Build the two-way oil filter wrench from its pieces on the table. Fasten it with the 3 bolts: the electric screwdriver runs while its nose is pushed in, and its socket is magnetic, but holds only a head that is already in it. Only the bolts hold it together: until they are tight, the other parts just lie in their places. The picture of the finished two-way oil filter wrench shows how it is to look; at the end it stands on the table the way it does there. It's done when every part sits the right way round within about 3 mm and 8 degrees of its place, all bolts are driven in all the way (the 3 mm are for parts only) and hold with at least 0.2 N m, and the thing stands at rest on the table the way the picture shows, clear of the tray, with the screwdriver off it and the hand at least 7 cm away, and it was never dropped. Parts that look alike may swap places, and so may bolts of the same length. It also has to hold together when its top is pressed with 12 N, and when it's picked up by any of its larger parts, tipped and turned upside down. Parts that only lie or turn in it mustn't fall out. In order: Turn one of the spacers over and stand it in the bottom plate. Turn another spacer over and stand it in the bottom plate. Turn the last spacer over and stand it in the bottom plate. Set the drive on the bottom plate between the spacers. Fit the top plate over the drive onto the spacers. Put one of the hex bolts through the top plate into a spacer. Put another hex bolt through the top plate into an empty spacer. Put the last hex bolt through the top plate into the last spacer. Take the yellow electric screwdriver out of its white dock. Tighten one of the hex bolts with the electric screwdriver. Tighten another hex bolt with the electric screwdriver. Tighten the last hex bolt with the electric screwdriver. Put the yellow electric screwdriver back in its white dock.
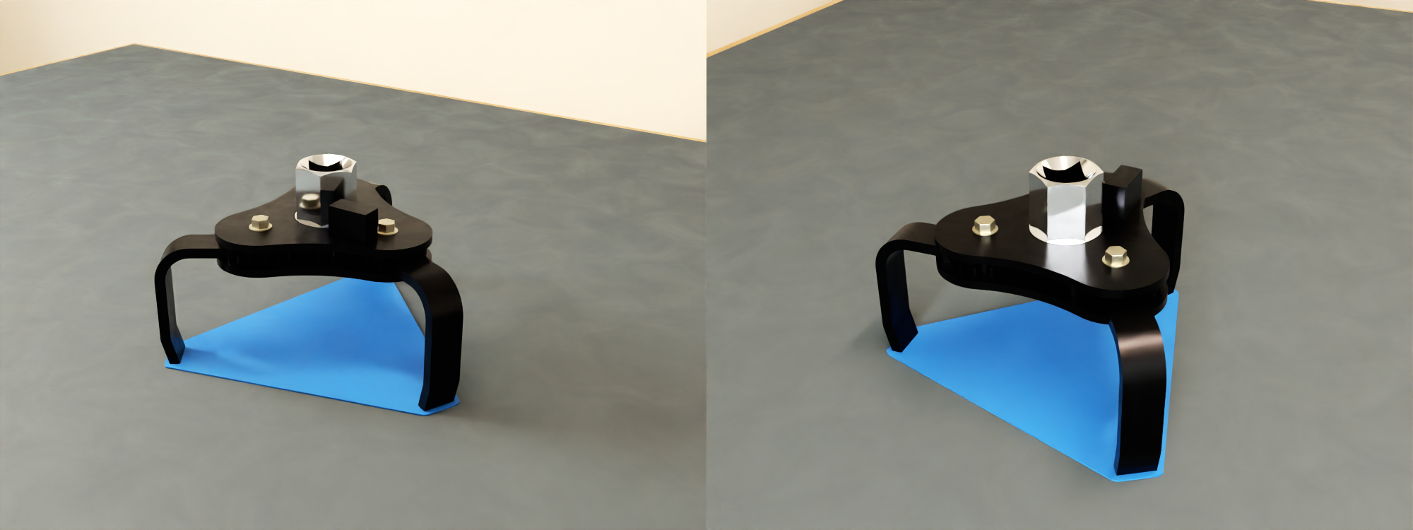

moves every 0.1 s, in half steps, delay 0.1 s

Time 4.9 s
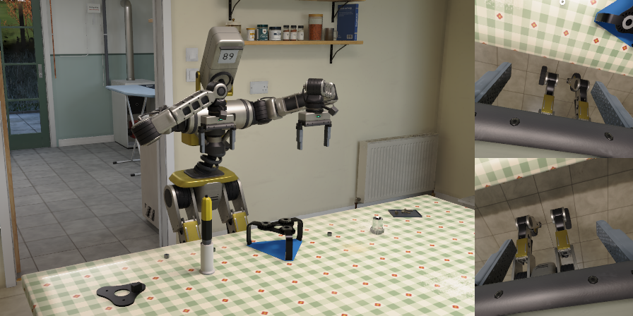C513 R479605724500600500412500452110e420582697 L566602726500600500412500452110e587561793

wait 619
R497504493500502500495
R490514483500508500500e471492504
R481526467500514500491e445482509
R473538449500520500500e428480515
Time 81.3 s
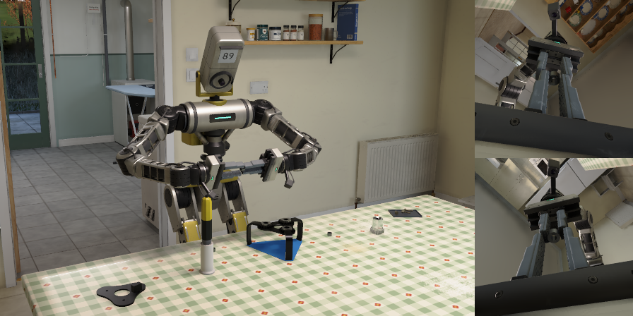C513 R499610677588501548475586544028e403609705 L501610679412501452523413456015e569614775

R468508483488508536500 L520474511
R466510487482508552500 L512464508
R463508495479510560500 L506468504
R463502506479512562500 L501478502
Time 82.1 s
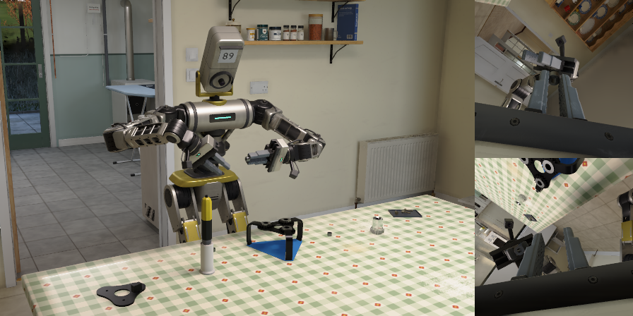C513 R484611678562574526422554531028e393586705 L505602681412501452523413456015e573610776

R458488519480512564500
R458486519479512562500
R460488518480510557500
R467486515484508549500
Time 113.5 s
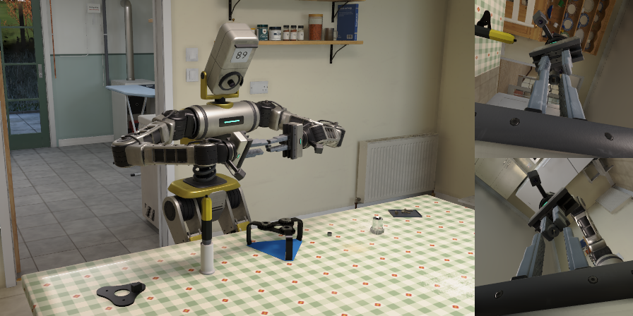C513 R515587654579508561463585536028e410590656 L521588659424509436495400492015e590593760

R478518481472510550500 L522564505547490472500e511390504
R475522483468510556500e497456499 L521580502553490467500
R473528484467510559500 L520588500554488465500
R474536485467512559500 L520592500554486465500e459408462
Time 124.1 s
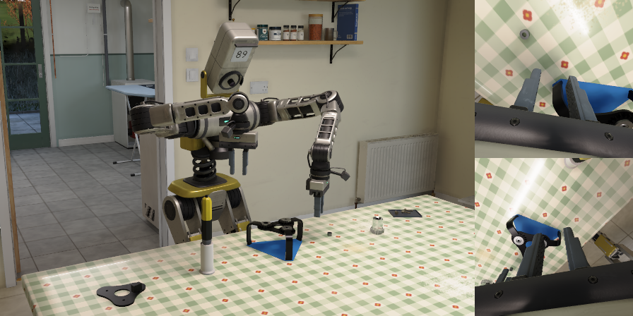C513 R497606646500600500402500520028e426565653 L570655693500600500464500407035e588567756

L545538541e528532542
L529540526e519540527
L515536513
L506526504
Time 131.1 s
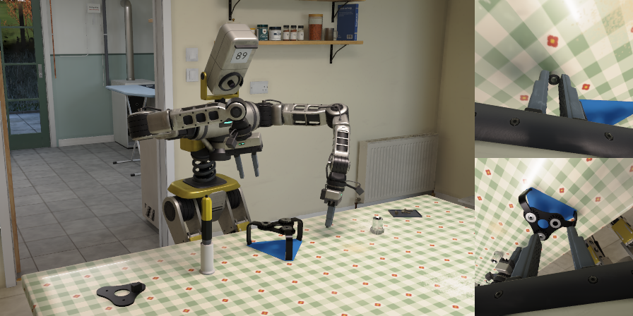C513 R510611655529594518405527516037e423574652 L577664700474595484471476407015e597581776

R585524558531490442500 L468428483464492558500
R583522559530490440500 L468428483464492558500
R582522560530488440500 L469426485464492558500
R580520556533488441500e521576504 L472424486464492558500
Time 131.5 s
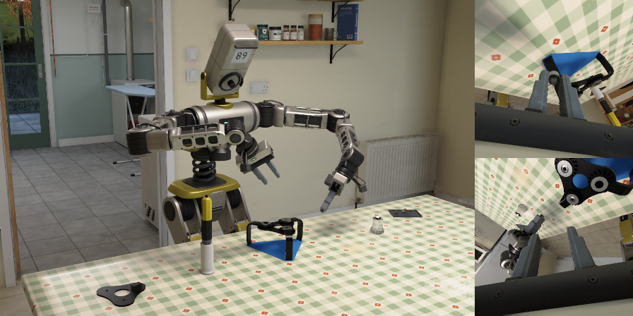C513 R529616668562567541423560519037e423588652 L570648696440569459494445417015e599590789

R581520554533488441500 L472424486466492557500
R578520553531490442500 L474426485466492557500
R570520550529490448500 L477430488467492554500
R558514542525492454500 L483436490473494547500
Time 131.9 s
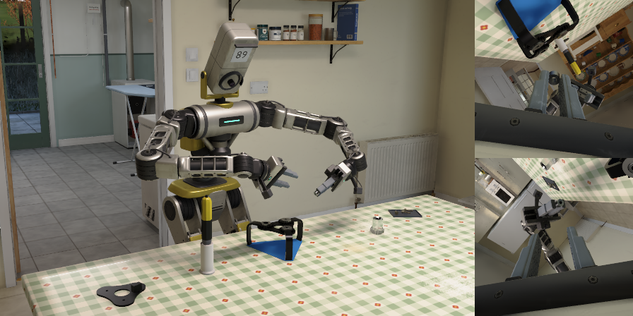C513 R546620680577525558451582530037e433610656 L564631693423526442526429434015e597600795

R542510530518496466500 L486454493481496535500e494526505
R526506519511498480500 L489472496487496521500
R511502510505498491500 L495488498493498510500
L497496499
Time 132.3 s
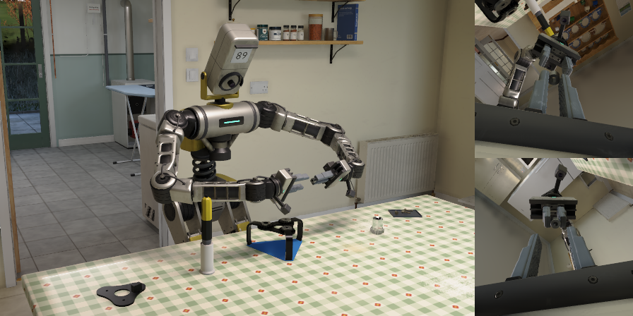C513 R554622685578500563469587539037e440622662 L562622692422501437544429445015e596604796

hold
hold
hold
hold
R502500499500500500490
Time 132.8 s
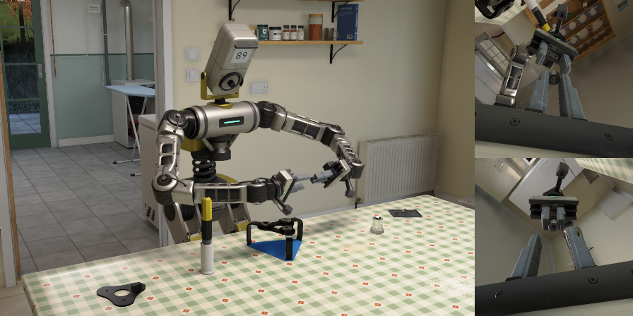C513 R554622686578500563469587539037e439622662 L562622692422500437544429445015e596604796

R507500506
R515498513
R521498517
R521500517
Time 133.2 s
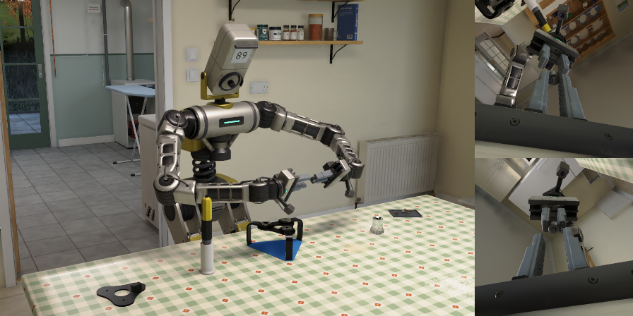C513 R557622688578500563469587539027e442622662 L562622692422500437544429445015e596604796

R518500516
R515500513
R513500510
R510500509
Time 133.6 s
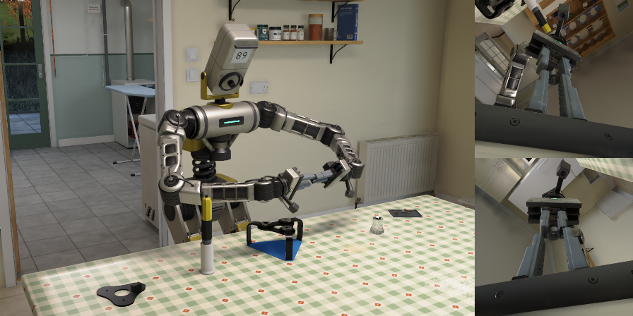C513 R560622691578500563469587539027e445623663 L561622692422500437544429445015e596604796

hold
R503500501
R500500500500500500474
R500500500
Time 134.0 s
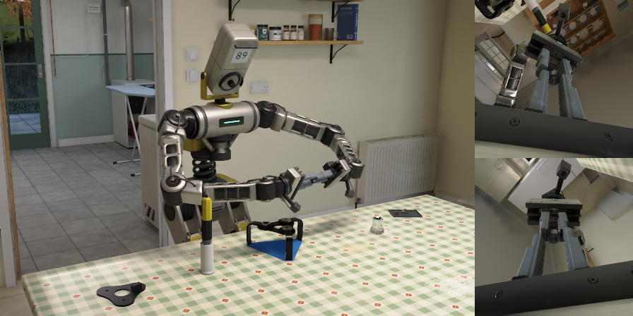C513 R561622692578500563469587539027e446623663 L561622692422500437544429445015e596604796

hold
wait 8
L500500500500500500514
L500500500500500500512
hold
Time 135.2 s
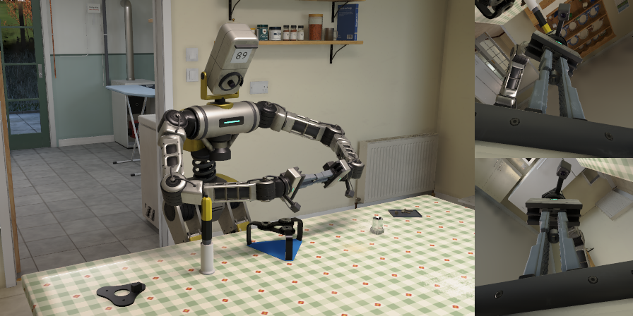C513 R561622691578500563469587539016e446623663 L561622692422500437544429445028e596604796

hold
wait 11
R497500499 L503500503502500499505
R490502491497500503500 L514502511505500498500
R481504487490500513500e483464477 L526506519512498492511
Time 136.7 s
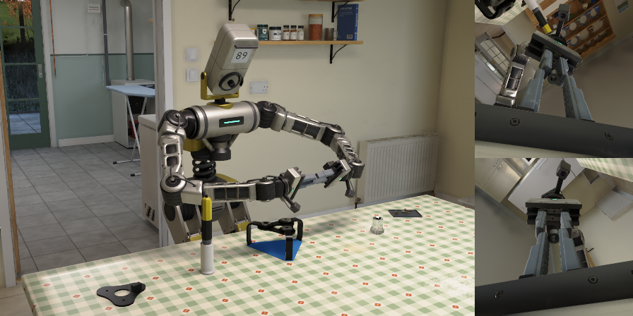C513 R560622691578501563468587538016e445622663 L563622693422502437544430444027e596604797

R470512483481498526500 L544514524527494481500
R462522480473496538500 L558524527541492473521
R453530479468496545500 L572536523549488467500
R449534479465496549500 L580544517553488466506
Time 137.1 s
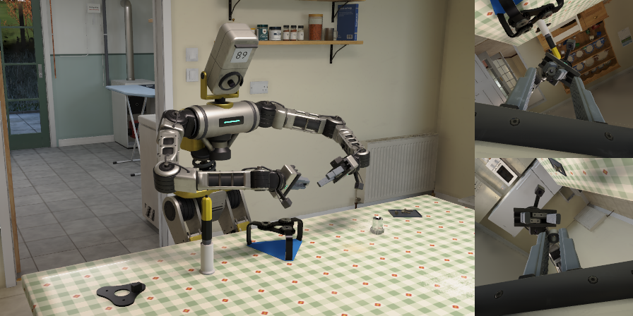C513 R552627687572533561445581522016e440606654 L575628698429533438535440428048e598593801

R446536478464496551500 L583546513554488465500
R444536477464496551500 L585546513554488463510
R442534478466496550500e513422490 L586544516552488459500e504450459
R441532476466496550500 L587544518551486457505
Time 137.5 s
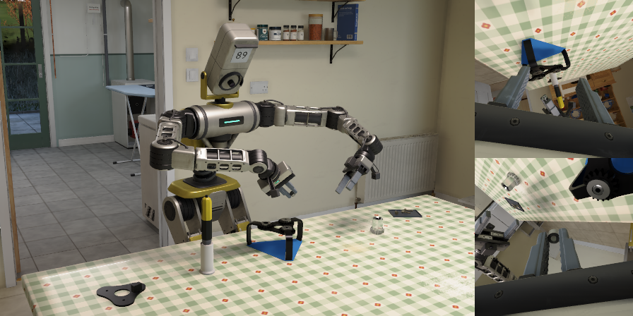C513 R540634682550572548418557501016e440588650 L594638702450573454529464411064e600583794

R441530476464496551500 L587542518548486456500
R441530476464496551500 L587540518548488456511
R443528475466496550500 L588538520548488456500
R448528477468496545500 L581538519545490458500
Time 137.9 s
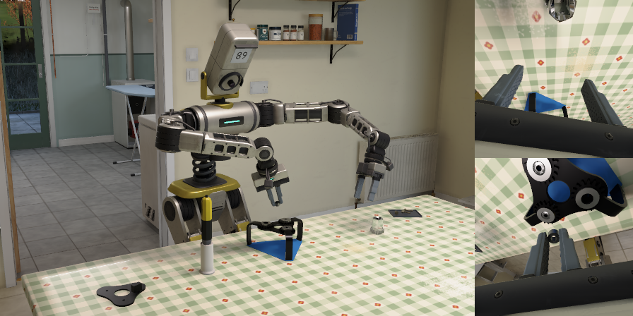C513 R526641676517595527403520487016e447576651 L613646706482597482531488406080e598576781

R461530482476496535500 L561538514535492467500
R475532487484498523500 L540540511522494477500
R487532495e514500502 L520540504510498489500
R494526501499500503500 L507530501
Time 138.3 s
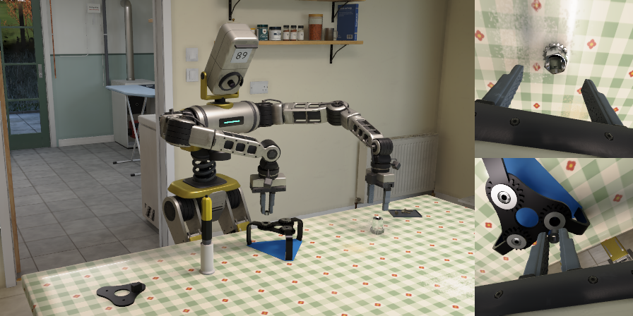C513 R520648673498599514401500485016e453574652 L623654708500600500534500406080e596578772

R498514501 L500516500
hold
hold
hold
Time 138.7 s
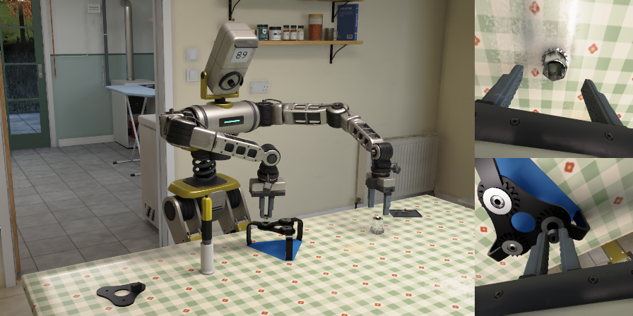C513 R520650673498599514401500485016e453575652 L623656708500600500534500406080e596579771

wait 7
R500502500
R502508499
R501516497
R501516497
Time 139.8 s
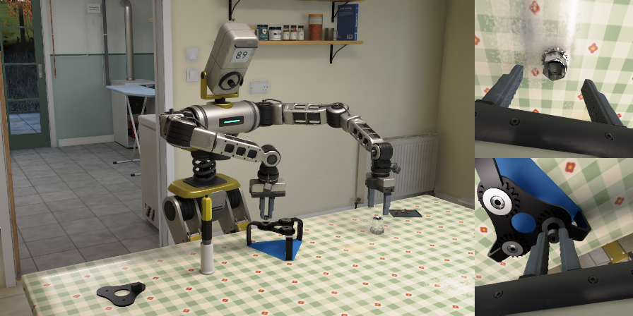C513 R520651673498599514401500485016e454576652 L623656708500600500534500406080e596579771

R499512498
R499510498501500502500
R500508500
R500504500
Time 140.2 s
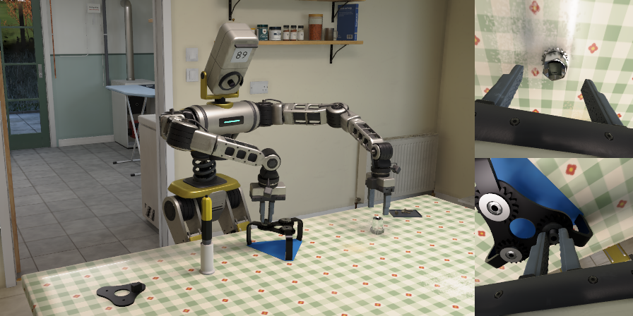C513 R520654673497599514401500485016e454577652 L623656708500600500534500406080e596579771

R499502498
R501504497
R500504496
R501502497495500498500
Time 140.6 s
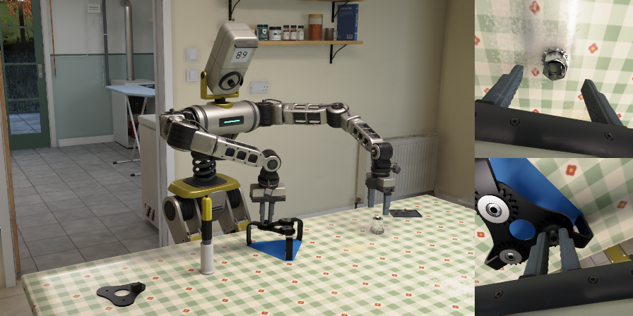C513 R520654673497599515401500485016e454578652 L623656708500600500534500406080e596579771

R501502497490500498500
R501502497488500499500
R501502497488500499500
R502502499488500497500
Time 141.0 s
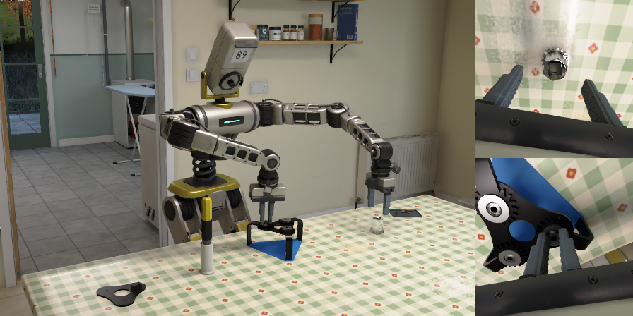C513 R520655673498600507401499484016e455576652 L623656708500600500534500406080e596579771

R502502499486500498500
R500502500490500498500
hold
hold
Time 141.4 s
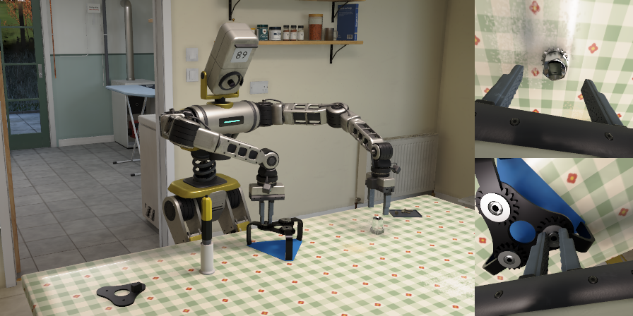C513 R520655673500600500401500484016e456575652 L623656708500600500534500406080e596579771

hold
R502500499500500500514
R502500499500500500511
hold
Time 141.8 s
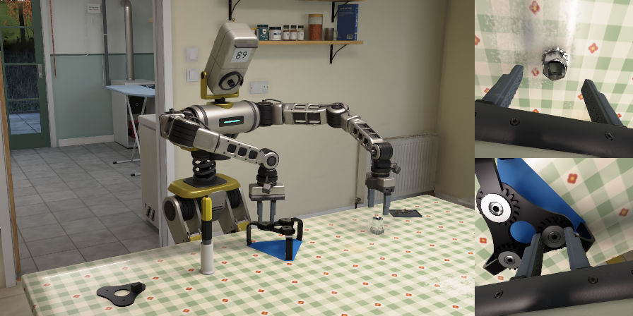C513 R520655672500600500401500485027e456575652 L623656708500600500534500406080e596579771

hold
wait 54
L500502500502500499489
L500512500
L501524497500500500486
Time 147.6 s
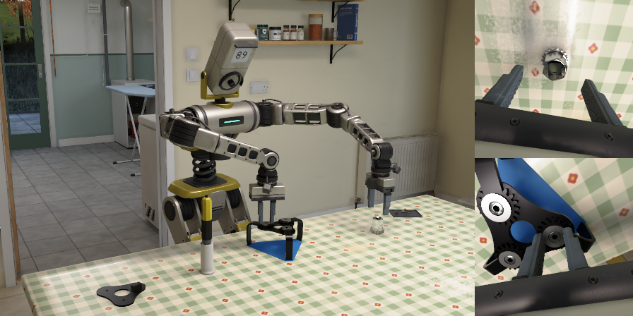C513 R520655673500600501401500484027e456575652 L623657708500600500534500406069e596579771

L501530497
L499530498500500500495
L500528500
L500524500500500500495
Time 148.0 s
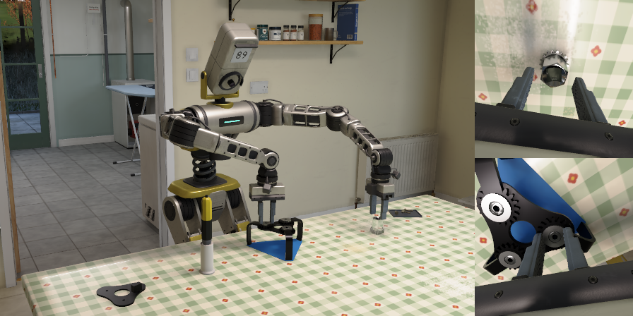C513 R520655673500600501401500484027e456575652 L623663708500600501534500406053e595583769

L500522500
L500518500
L500510500
L500504500
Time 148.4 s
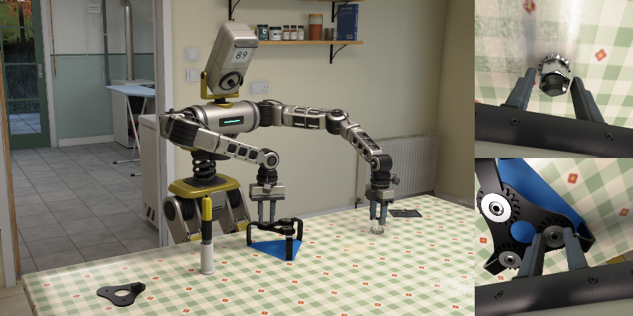C513 R520655673500600501401500484027e456575652 L624667708500600500534500406048e595585768

hold
hold
hold
L500500500500500500460
L500500500500500500460
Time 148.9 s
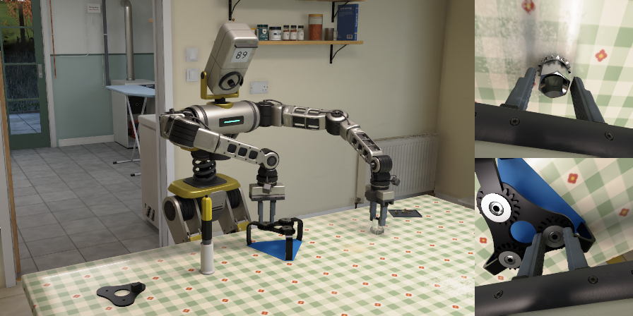C513 R520655673500600501401500484027e456575652 L624668708500600500534500406040e595585768

L500500500500500500460
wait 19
R498498501500500500507 L500496500
R498484501500502500500 L500482500
R496468500500504500500 L498462501500502500500
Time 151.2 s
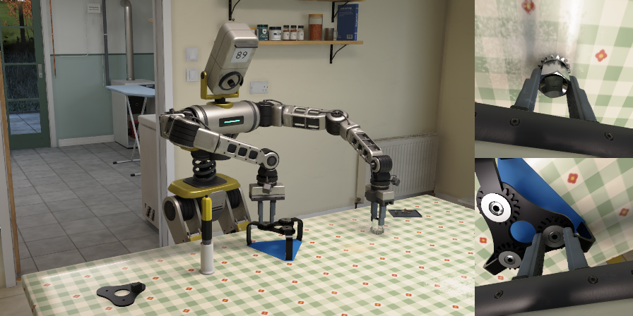C513 R520654673500600501401500485034e455574652 L624667708500600501534501406035e595585768

R479456496500510500500 L489438496500508500500e505458511
R457458493500514500500 L475426489500512500500
R429478488500518500500 L446440478499512498500
R408502484501518502500 L418464469500512500500
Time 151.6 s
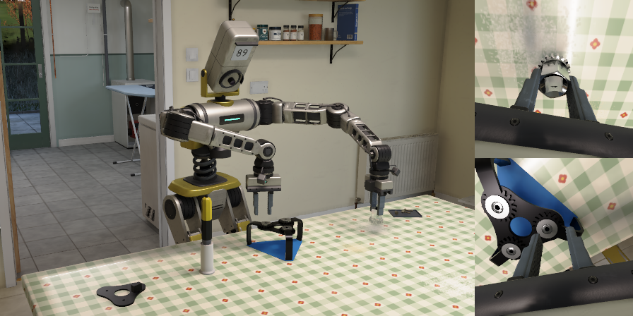C513 R514646672500600500400500493034e445569651 L620655707500600500528500404035e596576771

R401510481500518500500 L407470463500514500500
R400510481500518500500 L407470463500514500500e488472477
R400508481500518500500 L406472465500512500500
R401508479500518500500 L406474465501512502500
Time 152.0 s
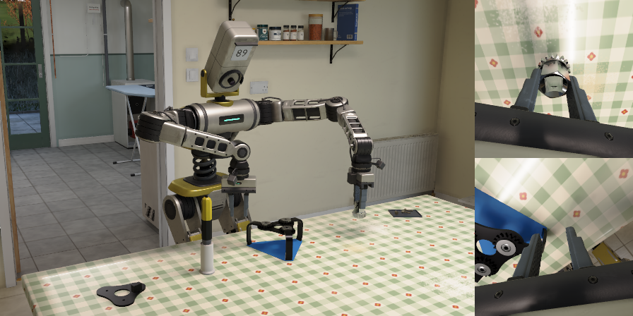C513 R492648668500600501400500507034e421572653 L599649699501600500518500402035e593570766

R401510474501518502500 L407472463501514502500
R401510470499518503500 L407474463500514500500
R404510462499518503500 L405474464500512500500e470478457
R409510453500520500507 L405472464498512501500
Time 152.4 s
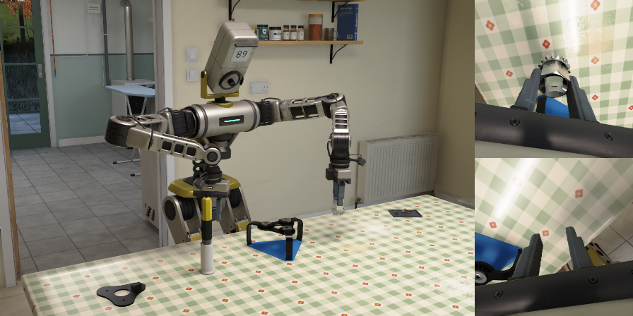C513 R470650662500600500402500521034e397578663 L579643691501600501508501400035e588566757

R414510444500520500500 L407472463500514500500
R419510437498520501500 L407474463500514500500
R429510429501520502500 L407480463500512500500
R436510421501520502500 L407484463500512500500
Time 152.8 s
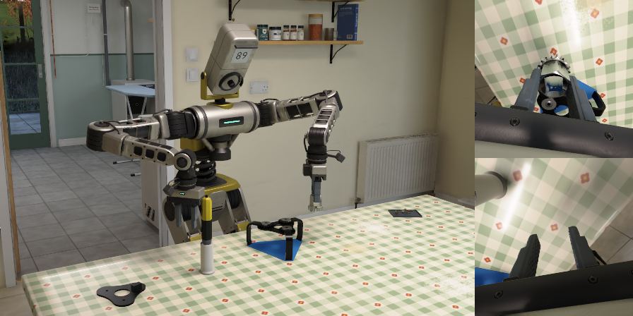C513 R452652649501600500407501536041e384583674 L558638683501600500498500400035e579564746

R443510416498520501500 L404490462498514501500e446496448
R449510411498520501500 L407498463499514503500
R457508408500518500500 L423508469500510500500
R465508406500518500500e529484472 L444520477500508500500
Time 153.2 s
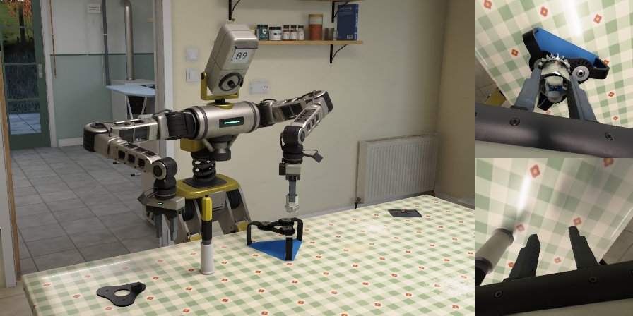C513 R439654630500600501413500549041e385583673 L537637675500600500488500401035e568565736

R466510405498518501500 L470528487
R466510405498518501500 L489526496
R465510406498518501500 L498516501
R466510410498516501500
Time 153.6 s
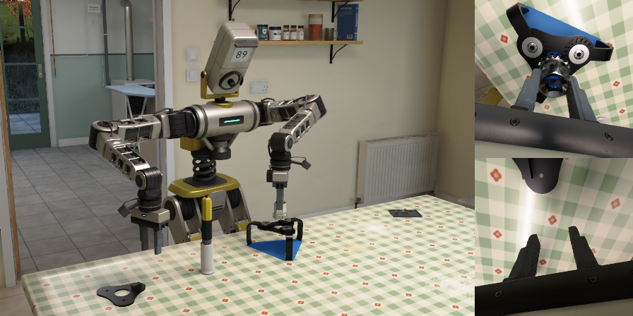C513 R431656609501600501421500561041e394581665 L531642672501600500486500401035e565567733

R473518425498514501500 L500498500
R481528443498512501500
R491532469
R499528487
